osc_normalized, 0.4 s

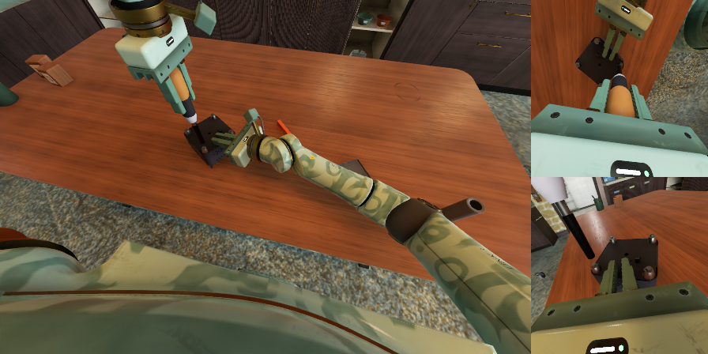R 484 230 94, 22 94 -25, 97 -22 1, 10. L 446 255 244, 0 0 -100, -100 0 0, 34. Base. Head 14 60. Camera 181 16 481, 48 12 -87, 24 -97 0

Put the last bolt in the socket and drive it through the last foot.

[0.000, 0.000, 0.000, 0.000, 0.000, 0.000, 0.82, -0.014, -0.028, -0.011, -0.009, -0.004, -0.001, 0.99, 0.000, 0.000, 0.000, 0.000, 0.000]
